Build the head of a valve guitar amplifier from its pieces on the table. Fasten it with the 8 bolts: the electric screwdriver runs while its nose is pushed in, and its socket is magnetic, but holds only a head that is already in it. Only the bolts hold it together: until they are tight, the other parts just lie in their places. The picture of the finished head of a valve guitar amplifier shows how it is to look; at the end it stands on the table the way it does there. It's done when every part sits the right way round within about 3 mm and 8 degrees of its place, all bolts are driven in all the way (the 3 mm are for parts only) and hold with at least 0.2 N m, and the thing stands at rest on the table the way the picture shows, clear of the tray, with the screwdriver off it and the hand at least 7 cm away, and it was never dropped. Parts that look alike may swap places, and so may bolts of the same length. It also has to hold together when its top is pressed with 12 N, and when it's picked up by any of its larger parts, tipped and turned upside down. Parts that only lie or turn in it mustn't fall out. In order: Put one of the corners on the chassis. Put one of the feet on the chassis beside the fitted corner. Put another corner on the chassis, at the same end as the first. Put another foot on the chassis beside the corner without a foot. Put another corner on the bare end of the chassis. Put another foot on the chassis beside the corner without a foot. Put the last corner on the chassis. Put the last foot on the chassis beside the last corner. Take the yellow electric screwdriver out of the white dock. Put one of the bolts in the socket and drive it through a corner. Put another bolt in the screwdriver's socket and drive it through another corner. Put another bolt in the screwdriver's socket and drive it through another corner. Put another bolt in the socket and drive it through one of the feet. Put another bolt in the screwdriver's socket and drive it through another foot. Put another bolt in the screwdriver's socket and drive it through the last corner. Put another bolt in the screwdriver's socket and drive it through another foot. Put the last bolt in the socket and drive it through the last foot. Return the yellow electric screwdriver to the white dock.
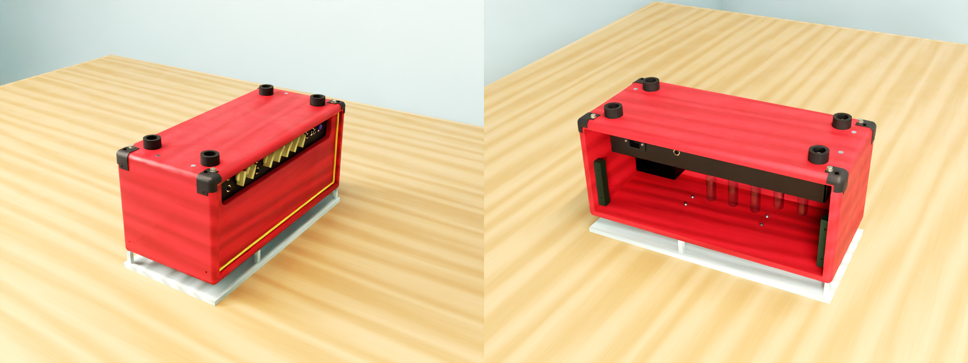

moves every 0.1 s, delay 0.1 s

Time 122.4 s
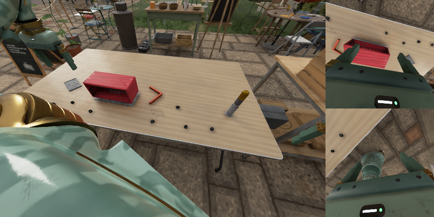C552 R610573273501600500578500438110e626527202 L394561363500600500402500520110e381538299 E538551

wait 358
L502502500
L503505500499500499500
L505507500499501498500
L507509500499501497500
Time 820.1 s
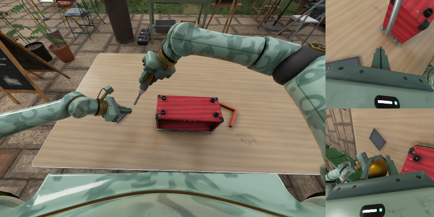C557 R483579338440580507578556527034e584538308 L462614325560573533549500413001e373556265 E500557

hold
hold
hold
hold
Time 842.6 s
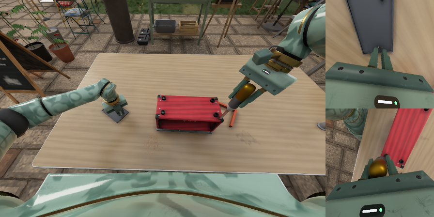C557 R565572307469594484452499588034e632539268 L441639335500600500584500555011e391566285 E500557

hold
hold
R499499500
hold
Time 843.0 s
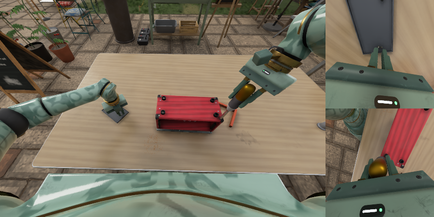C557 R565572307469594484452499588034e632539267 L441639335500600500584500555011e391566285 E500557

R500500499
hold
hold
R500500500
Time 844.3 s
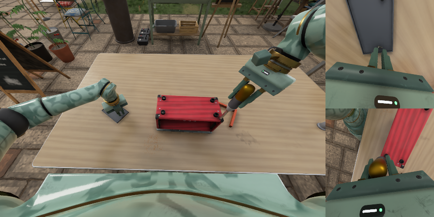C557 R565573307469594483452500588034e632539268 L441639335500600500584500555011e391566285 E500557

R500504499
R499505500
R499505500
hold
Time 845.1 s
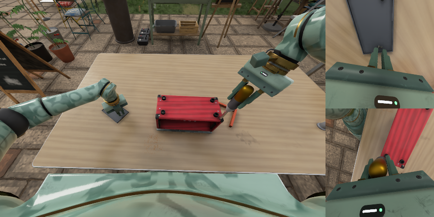C557 R565574307469594484452500588034e632540268 L441639335500600500584500555011e391566285 E500557

hold
hold
hold
hold
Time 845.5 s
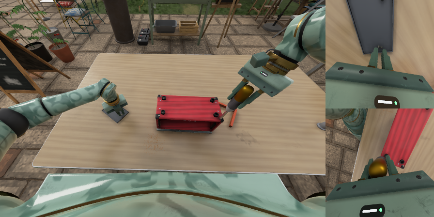C557 R565574307469594484452500588034e632540268 L441639335500600500584500555011e391566285 E500557

hold
R500504500
hold
hold
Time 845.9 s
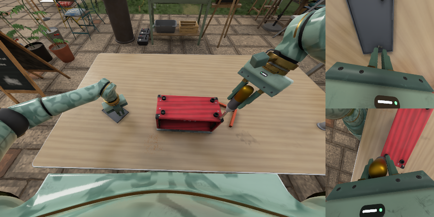C557 R565574307469594483452500588034e632540268 L441639335500600500584500555011e391566285 E500557

hold
R500504499
hold
hold
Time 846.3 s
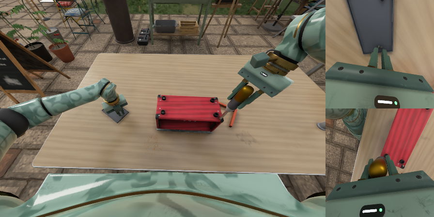C557 R565574307469594484452499588034e632540267 L441639335500600500584500555011e391566285 E500557

hold
hold
hold
hold
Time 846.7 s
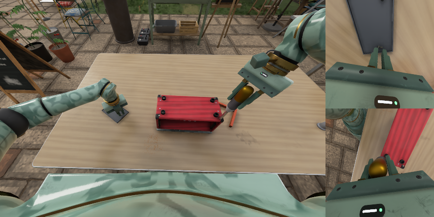C557 R565574307469594484452499588034e632540267 L441639335500600500584500555011e391566285 E500557

hold
hold
hold
hold
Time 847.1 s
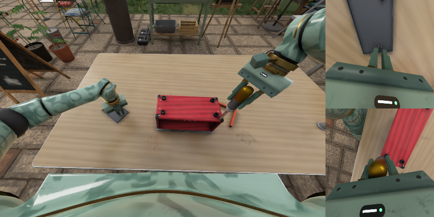C557 R565574307469594484452499588034e632540267 L441639335500600500584500555011e391566285 E500557

R500503499
R500504499
hold
hold
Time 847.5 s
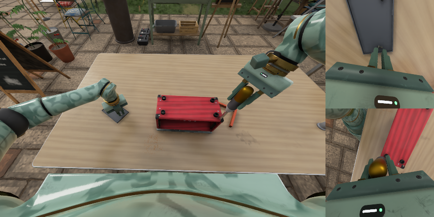C557 R565574307469594484452499588034e632540267 L441639335500600500584500555011e391566285 E500557

hold
hold
hold
R500504499
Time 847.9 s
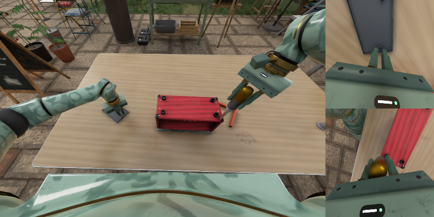C557 R565575307469594484452499588034e632540267 L441639335500600500584500555011e391566285 E500557

hold
hold
hold
hold
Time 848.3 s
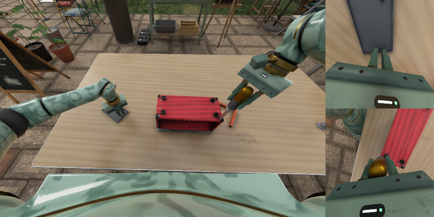C557 R565575307469594484452499588034e632540267 L441639335500600500584500555011e391566285 E500557

hold
hold
hold
R500504500
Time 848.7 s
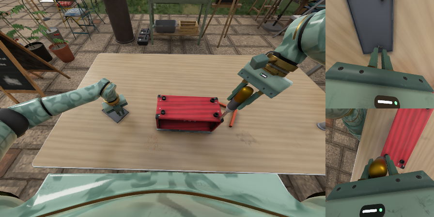C557 R565575307469594484451499587034e632540267 L441639335500600500584500555011e391566285 E500557

hold
R500504499
hold
hold
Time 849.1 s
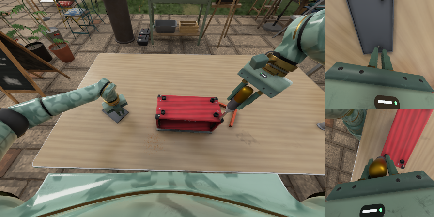C557 R565575307469594484452499588034e632540267 L441639335500600500584500555011e391566285 E500557

hold
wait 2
R500503499
R500500499
R500496500
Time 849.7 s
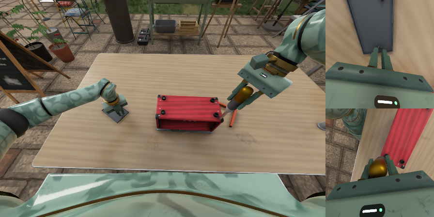C557 R565575307469594484452499588034e632540267 L441639335500600500584500555011e391566285 E500557

R499490500
R498484499
R499480499
R500484498
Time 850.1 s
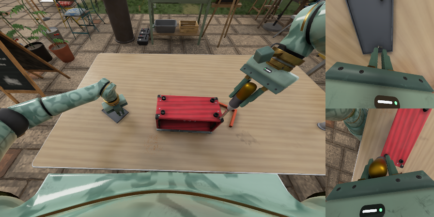C557 R565570307469594484452499588034e632538268 L441639335500600500584500555011e391566285 E500557

R500491499
hold
hold
hold
hold
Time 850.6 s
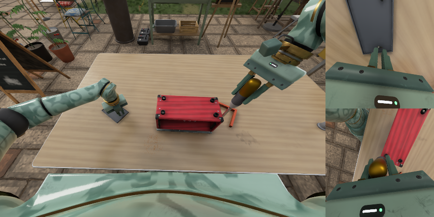C557 R565567307469594484452499588034e632537269 L441639335500600500584500555011e391566285 E500557

hold
hold
hold
R500498499
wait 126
L500500500500500500509
L499500500
L498501501
L498502502
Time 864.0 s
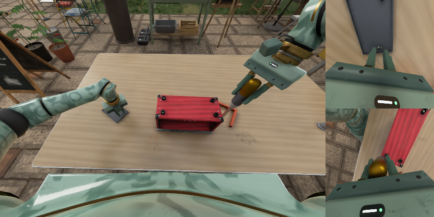C557 R565567307469594484452499588034e632536268 L441639335500600500584500555020e391566285 E500557

L498503503
L498503503500499500500
L498503503
L499504502
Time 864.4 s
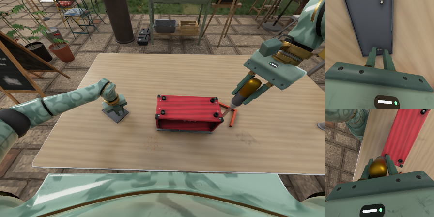C557 R565567307469594484452499588034e632536268 L440640337500600500583500555020e392566285 E500557

L499505501
L499504500
L499503500
L499502500
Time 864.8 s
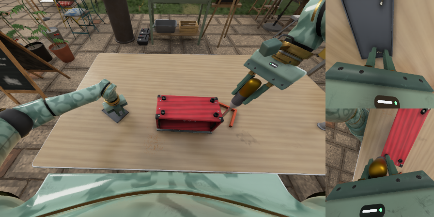C557 R565567307469594484452499588034e632536268 L440642337500600500583500556020e393567285 E500557

hold
L500501500
L500501499
L500501499
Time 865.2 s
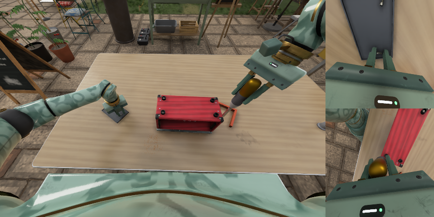C557 R565567307469594484452499588034e632536268 L439643338500600500583500556020e393567285 E500557

L500501500
L500502500
L500500500
hold
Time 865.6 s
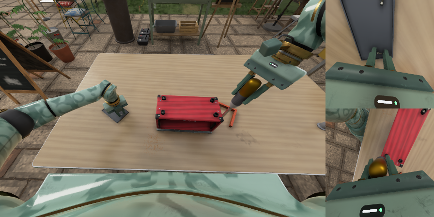C557 R565567307469594484452499588034e632537269 L439643338500600500583500556020e393568286 E500557

hold
hold
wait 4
L500500500500500500497
L500499500
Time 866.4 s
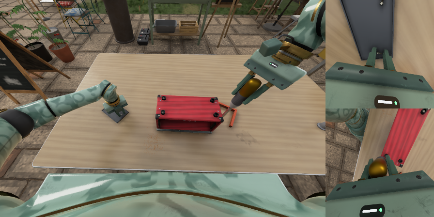C557 R565567307469594484452499588034e632536269 L439643338500600500583500556020e393568286 E500557

L500499500500500500497
hold
L500499499500500499497
hold
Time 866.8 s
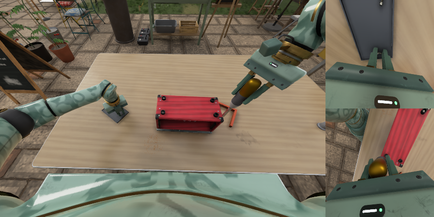C557 R565567307469594484452499588034e632536268 L440643338500600500583500556014e393567286 E500557

hold
L500500500
hold
L499498500
L498497500
L496497502
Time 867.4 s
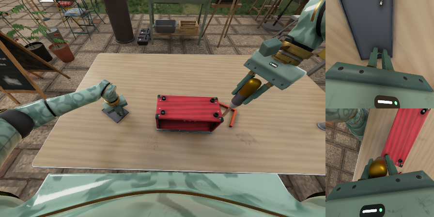C557 R565567307469594484452499588034e632536268 L439643338501600500583500556014e393567285 E500557

L494498504
L494500504
L497501502
L500501500
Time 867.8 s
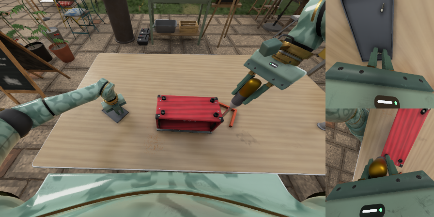C557 R565567307469594484452499588034e632536268 L437643339500600500583500556014e392567285 E500557

L500501499500500500506
hold
hold
L500497500
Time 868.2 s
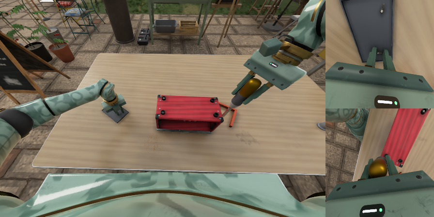C557 R565567307469594484452499588034e632536268 L437643339501600500583500556020e392567285 E500557

L500496500
L500494500500495500500
L500494500500489500497
L501495500500477500508
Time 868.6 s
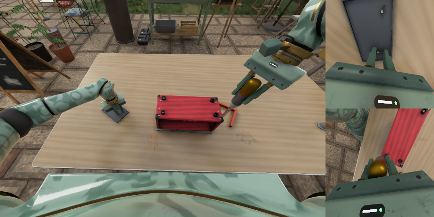C557 R565567307469594484452499588034e632536268 L437642339501600500582500558020e392567285 E500557

L502497500500465501500
L502498500500459501497
L502498499500457500500
L502497499500456500500
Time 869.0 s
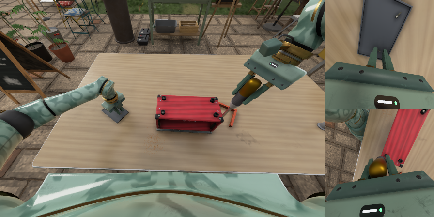C557 R565567307469594484452499588034e632536268 L438640340500600500547500588015e393569285 E500557

L502497500500456500497e502504499
L502498500500456500500e501501501
L502498500500457500500e500498501
L502498500500464500500
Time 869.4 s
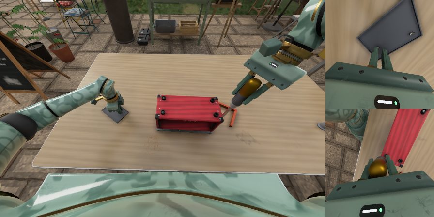C557 R565567307469594484452499588034e632536268 L438639340500600500483500599012e394571284 E500557

L501498500500473500500
L500500499500484500500
L500500500
hold
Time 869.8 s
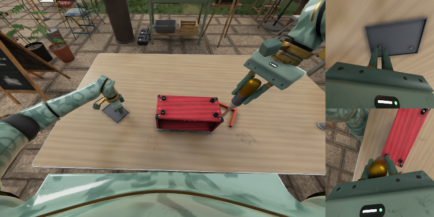C557 R565567307469594484452499588034e632537268 L439639340500600500445500583012e394572284 E500557

hold
L500499500500500500500
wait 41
L500500499500502500500
L501502499500505500500
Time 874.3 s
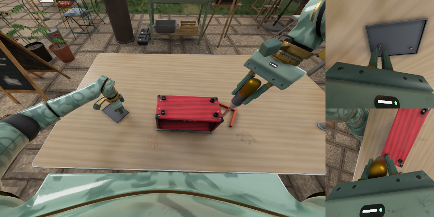C557 R565567307469594484452499588034e632536268 L439639340500600500444500583012e394572284 E500557

L501503499500508500500
L501504499500510500500
L501504499500508500500
L501505499500504500500
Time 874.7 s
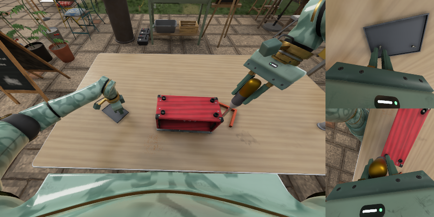C557 R565567307469594484452499588034e632536268 L439640340500600500453500588012e395572284 E500557

L500505499
L500503499
L500501500
L500501500
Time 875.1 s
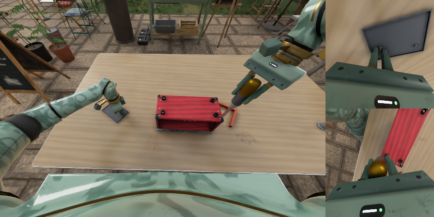C557 R565567307469594484452499588034e632536268 L440642340500600500457501590012e395572284 E500557

L499501499
L499501499
L499501499
L500502499
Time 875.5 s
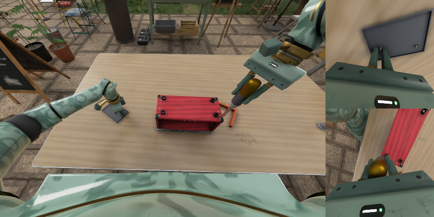C557 R565567307469594484452499588034e632536268 L439643340500600500457501590012e395573284 E500557

L500502500
hold
L500499500
hold
